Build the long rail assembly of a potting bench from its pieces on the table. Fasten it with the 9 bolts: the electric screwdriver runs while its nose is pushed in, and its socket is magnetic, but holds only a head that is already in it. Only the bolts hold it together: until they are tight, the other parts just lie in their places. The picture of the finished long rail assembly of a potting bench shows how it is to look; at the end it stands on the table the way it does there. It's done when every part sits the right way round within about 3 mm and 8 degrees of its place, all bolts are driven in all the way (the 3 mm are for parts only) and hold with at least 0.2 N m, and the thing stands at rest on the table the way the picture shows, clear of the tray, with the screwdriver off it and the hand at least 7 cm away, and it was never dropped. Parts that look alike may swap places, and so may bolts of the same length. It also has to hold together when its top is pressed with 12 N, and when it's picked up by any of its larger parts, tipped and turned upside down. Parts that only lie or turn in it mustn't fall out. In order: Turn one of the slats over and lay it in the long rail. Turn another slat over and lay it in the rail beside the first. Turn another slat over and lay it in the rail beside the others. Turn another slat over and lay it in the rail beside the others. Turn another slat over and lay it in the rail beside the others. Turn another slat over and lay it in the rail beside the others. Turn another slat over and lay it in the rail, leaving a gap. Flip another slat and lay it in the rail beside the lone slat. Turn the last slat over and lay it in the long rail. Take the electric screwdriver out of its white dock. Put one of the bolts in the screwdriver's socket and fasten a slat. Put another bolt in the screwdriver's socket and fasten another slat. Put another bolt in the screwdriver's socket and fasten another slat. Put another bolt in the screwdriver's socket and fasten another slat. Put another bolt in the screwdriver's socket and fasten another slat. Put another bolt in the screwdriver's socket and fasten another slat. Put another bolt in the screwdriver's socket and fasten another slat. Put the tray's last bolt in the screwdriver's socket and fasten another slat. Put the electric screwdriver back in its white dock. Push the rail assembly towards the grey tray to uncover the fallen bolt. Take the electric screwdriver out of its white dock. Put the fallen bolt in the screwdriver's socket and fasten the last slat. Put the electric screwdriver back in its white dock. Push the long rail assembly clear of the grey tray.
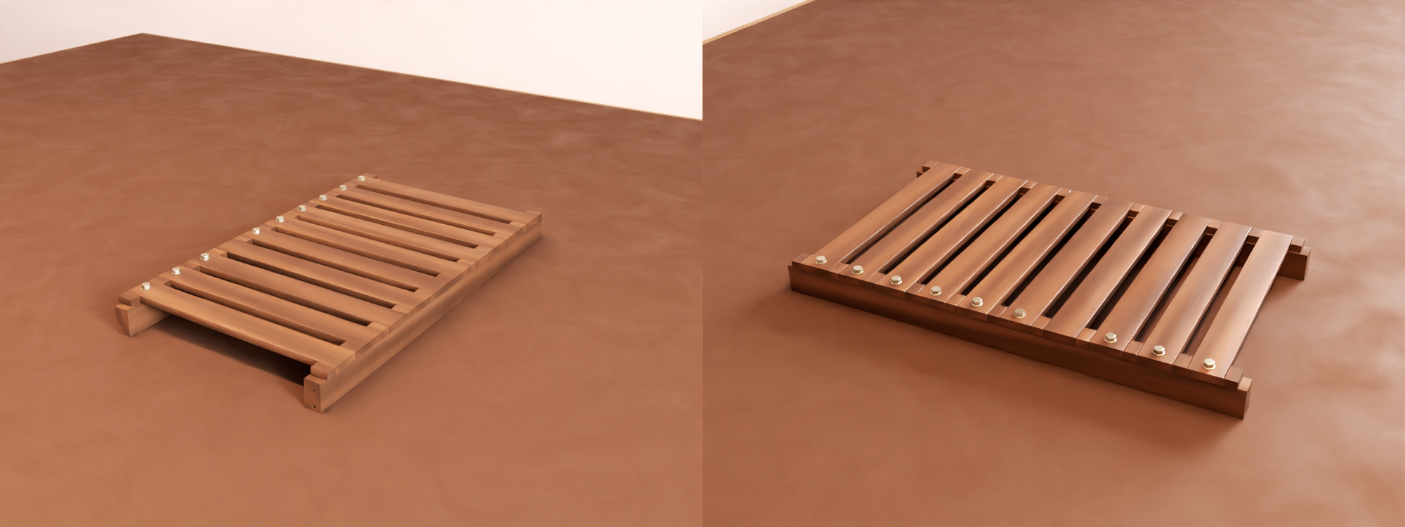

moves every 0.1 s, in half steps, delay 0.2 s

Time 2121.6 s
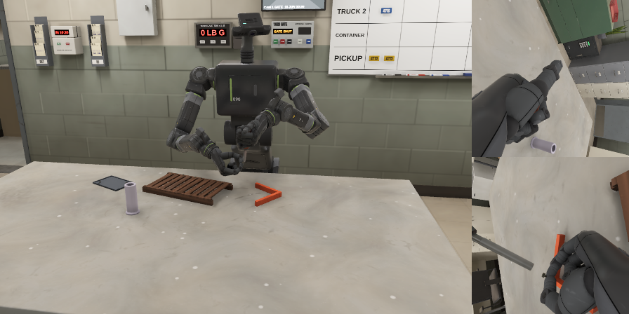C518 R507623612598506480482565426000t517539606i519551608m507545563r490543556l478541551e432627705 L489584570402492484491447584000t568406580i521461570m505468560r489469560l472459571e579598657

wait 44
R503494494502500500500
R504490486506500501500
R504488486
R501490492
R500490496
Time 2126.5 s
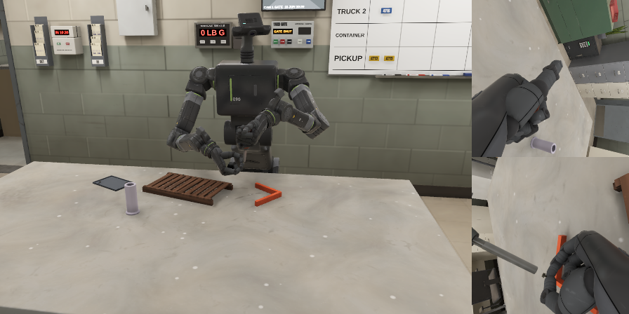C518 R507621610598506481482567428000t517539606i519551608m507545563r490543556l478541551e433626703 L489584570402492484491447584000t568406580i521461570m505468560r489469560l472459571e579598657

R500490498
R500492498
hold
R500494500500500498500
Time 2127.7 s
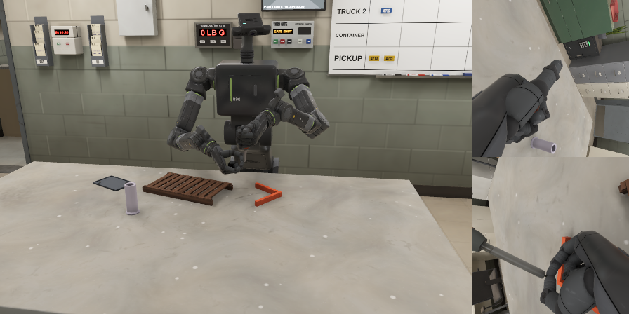C518 R507619609598506481482567428000t518539606i519552608m507544565r490542558l478541552e433625701 L489584570402492484491447584000t568406580i521461570m505468560r489469560l472459571e579598657

R499506510t500503499i501495496
R499504508t501504499m500501499r499500499l500500499
R499504506t501504498i501497499m500501498r499501498
Rt501504498
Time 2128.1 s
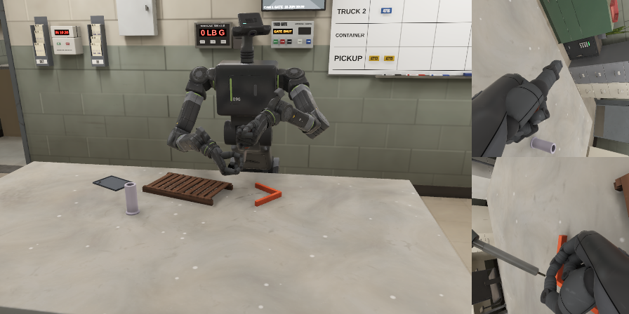C518 R507621610598506481482567428000t517540606i520550607m507544565r490542558l478541553e433626702 L489584570402492484491447584000t568406580i521461570m505468560r489469560l472459571e579598657

R500500504l500501499
Rt500505498i500496498r500500499
hold
hold
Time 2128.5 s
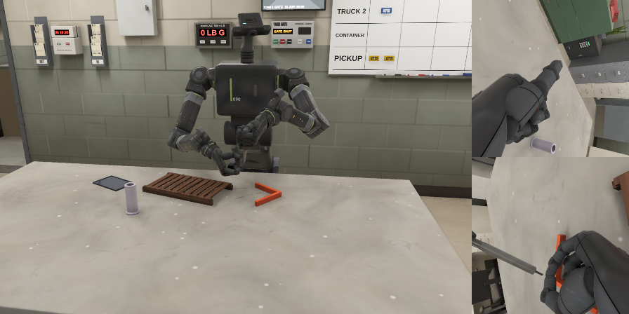C518 R507622611598506481482567428000t518540606i520550607m507545563r489543556l478542551e433627703 L489584570402492484491447584000t568406580i521461570m505468560r489469560l472459571e579598657

hold
hold
hold
hold
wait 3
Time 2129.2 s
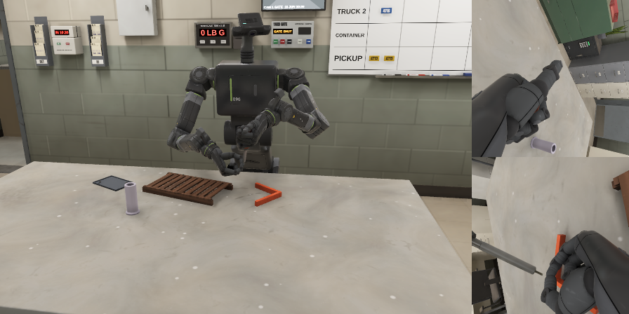C518 R507622611598506481482567428000t517540606i519550607m507545563r490543556l478542551e433627703 L489584570402492484491447584000t568406580i521461570m505468560r489469560l472459571e579598657

hold
hold
hold
hold
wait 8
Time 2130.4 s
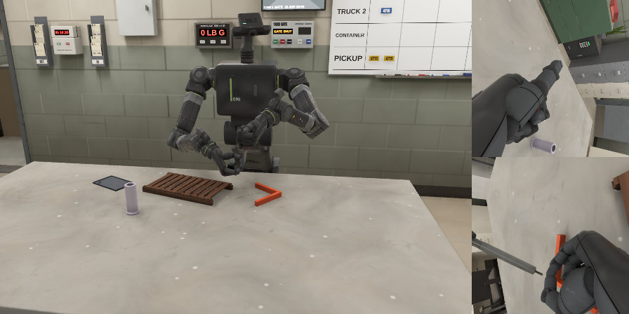C518 R507622611598506481482567428000t517540606i519550607m507545563r490543556l478542551e433627703 L489584570402492484491447584000t568406580i521461570m505468560r489469560l472459571e579598657

hold
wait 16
R493502507i501497498r500500501l501499500
R482510518498498502500t501501499i500501499m500499504r500498503l501498503
R471514523493496509500t500497500i499506500m499500506r501497506l501498506 L497498508
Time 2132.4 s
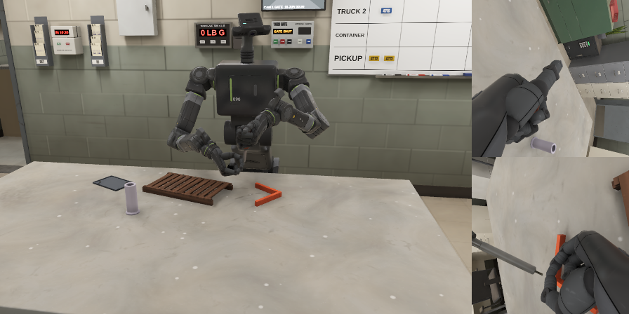C518 R507622611598506481482567428000t517540606i519550607m507545563r490543556l478542551e433627703 L489584570402492484491447584000t568406580i521461570m505468560r489469560l472459571e579598657

R462510518486490516500t500495500i499508501m499498508r500498508l501498507 L492498519496504500500
R460504513479486522500i499506501m500498505 L484498534492508501500
R461502509477484523500t500497500i499503500m500499504 L474498549487514505500
R465502510477484523500t500498500i499502500r500500502l500500501 L469500561483518504500
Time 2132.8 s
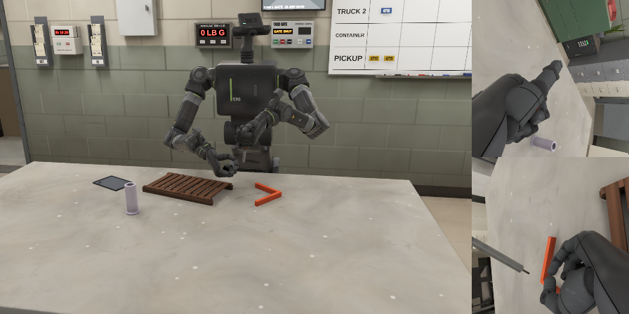C518 R500626614598512485480561423000t518537606i519557608m506543570r490540563l479539558e428627706 L488585572401491486492449586000t568406580i521461570m505468560r489469560l472459571e579599658

R463504508477486525500m500501502l500500501 L468502569481520506500e514528518
R463502508477486525500i500501500 L468500571481520506500
R461500507477484525500 L465498572479520506500
R461500507477484523500t500499500i500501500 L466494570479520506500
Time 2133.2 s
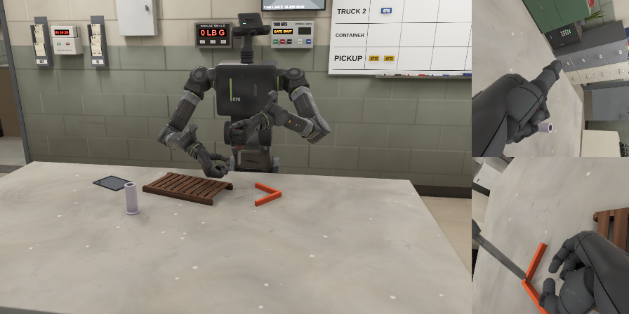C518 R492629616596528492480543412001t517535606i518559608m506543573r490540566l479539559e421624707 L482585585401487500505460591000t568406580i521461570m505468560r489469560l472459571e581605661

R463502510479486524500 L466496570479522506500
R463502510479486526500 L466498570481522506500
R463502510477484525500 L465500572479520506500
R465502510477484523500t500499500 L467502573479520506500
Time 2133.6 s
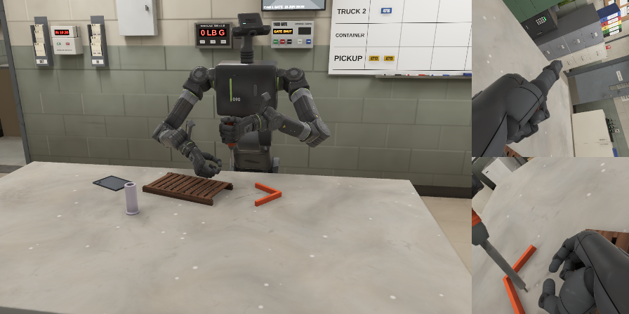C518 R483631618590544496484525405003t517534606i518560608m506543574r490540566l479539560e416621708 L474585600403483516520475595000t568406580i521461570m505468560r489469560l472459571e582610665

R462502512477484523500 L467500573479522506500
R464500512477486525500t500499500i500501500 L468500571481522506500
R464498512477486525500 L466500568481520506500
R466500512479484526500t500499500 L464500568479520504500
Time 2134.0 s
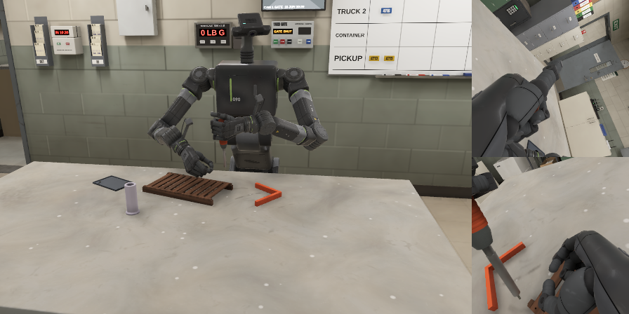C518 R474633620581558497492506400003t517533606i518560608m506543574r490540566l479539560e410618710 L468586616407483533535490593000t568406580i521461570m505468560r489469560l472459571e581615668

R467502510479484524500 L464496568479520506500
R467502508477486523500t500499500i499501500 L466498568479520506500
R467502510477486523500 L468500567479520506500
R468508512479486524500t500499500 L473512559481518504500
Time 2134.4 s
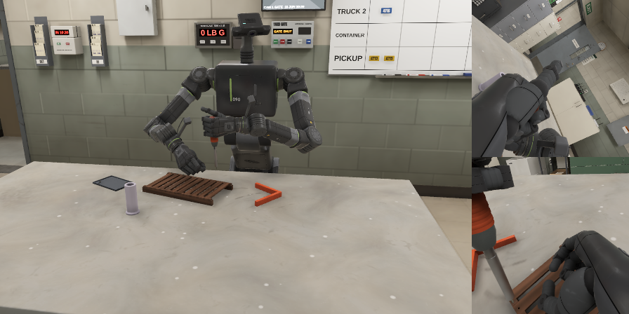C518 R465635621570572495504490401005t517533606i518561608m506543574r490540566l479539560e406616712 L460586630414485548548505588000t568406580i521461570m505468560r489469560l472459571e576619671

R471518511479486524500 L479530544488514503500
R477528509484488518500 L489540527492508501500
R489536505491494509500 L499534512
R498530504498498504500 L505522505
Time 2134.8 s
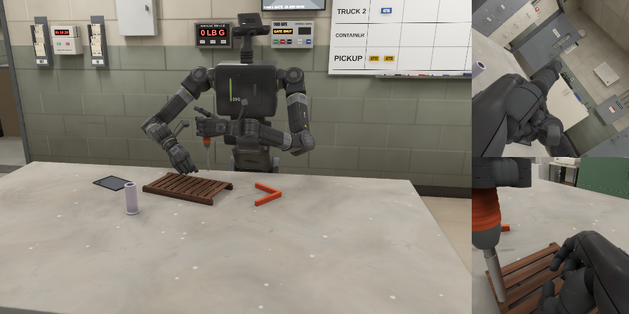C518 R456640622557582489517475405006t517532606i518562608m506543574r490540566l479539560e402615716 L454593642420488559558516580000t568406580i521461570m505468560r489469560l472459571e568626677

R504514502 L504510502
hold
R502498500
L502496502498500500500
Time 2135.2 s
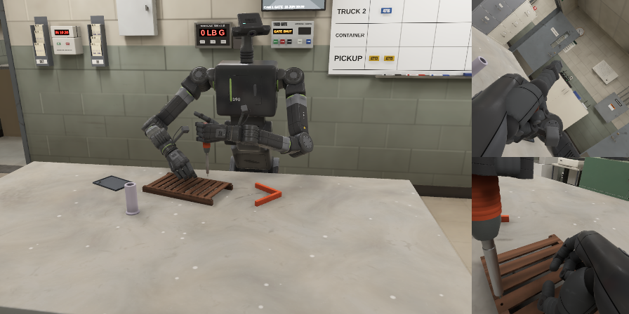C518 R456644622556582489519474405006t517532606i518562608m506543574r490540566l479539560e402616717 L455596642420489560558516580000t568406580i521461570m505468560r489469560l472459571e568627679

hold
hold
hold
hold
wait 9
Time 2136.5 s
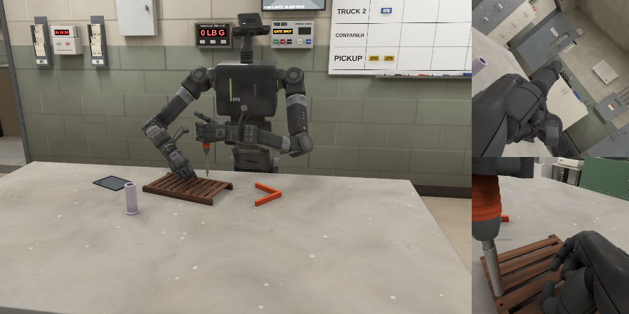C518 R455644622556582489519474405006t517532606i518562608m506543574r490540566l479539560e403616717 L455596642421489560558517580000t568406580i521461570m505468560r489469560l472459571e568627679

hold
hold
hold
hold
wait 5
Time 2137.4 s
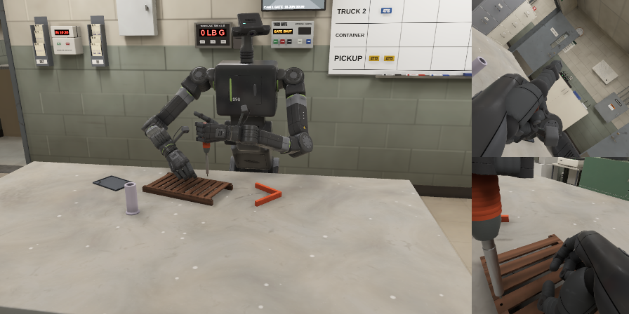C518 R455644622556582489519474405006t517532606i518562608m506543574r490540566l479539560e403616717 L455596642421489560558517580000t568406580i521461570m505468560r489469560l472459571e568627679

hold
hold
hold
hold
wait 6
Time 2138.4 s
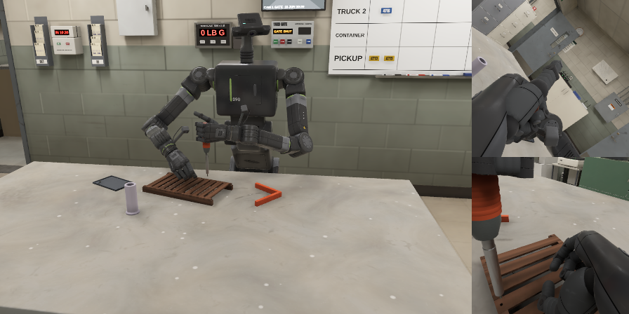C518 R455644622556582489519474405006t517532606i518562608m506543574r490540566l479539560e403616717 L455596642421489560558517580000t568406580i521461570m505468560r489469560l472459571e568627679

hold
hold
hold
hold
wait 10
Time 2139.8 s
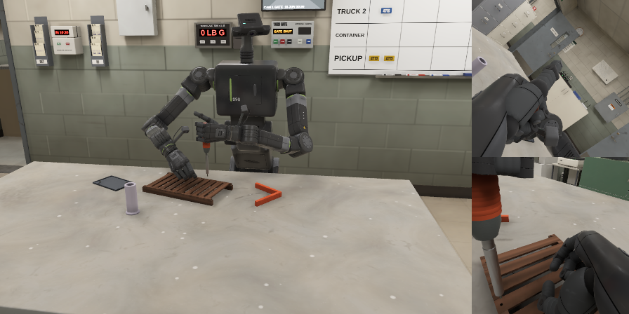C518 R455644622556582489519474405006t517532606i518562608m506543574r490540566l479539560e403616717 L455596642421489560558517580000t568406580i521461570m505468560r489469560l472459571e568627679

hold
hold
hold
hold
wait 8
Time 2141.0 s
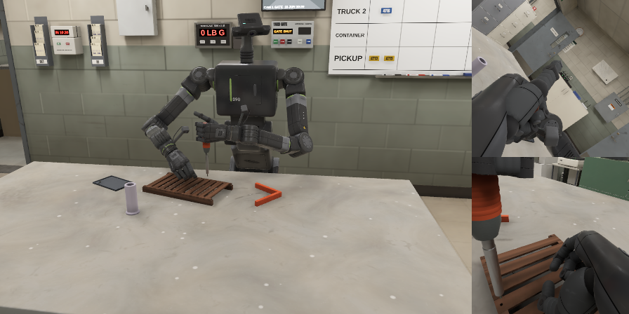C518 R455644622556582489519474405006t517532606i518562608m506543574r490540566l479539560e403616717 L455596642421489560558517580000t568406580i521461570m505468560r489469560l472459571e568627679

hold
hold
hold
hold
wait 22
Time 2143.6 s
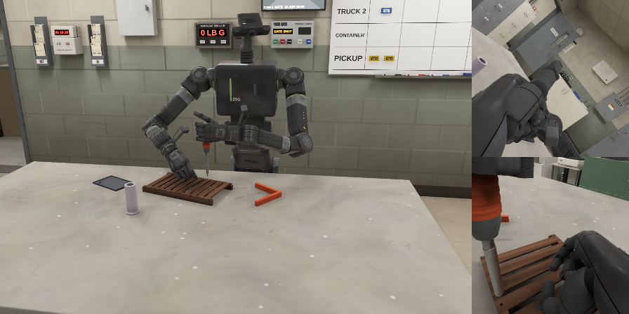C518 R455644622556582489519474405006t517532606i518562608m506543574r490540566l479539560e403616717 L455596642421489560558517580000t568406580i521461570m505468560r489469560l472459571e568627679

hold
hold
hold
hold
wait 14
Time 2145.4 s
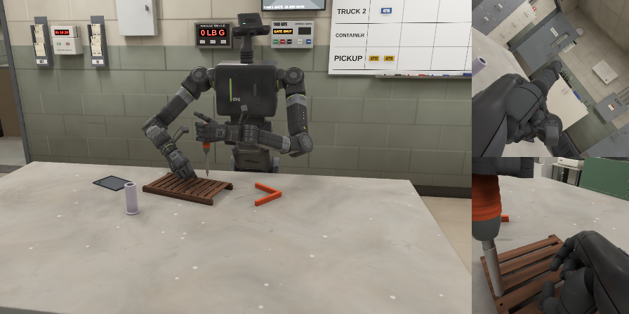C518 R455644622556582489519474405006t517532606i518562608m506543574r490540566l479539560e403616717 L455596642421489560558517580000t568406580i521461570m505468560r489469560l472459571e568627679

hold
hold
hold
hold
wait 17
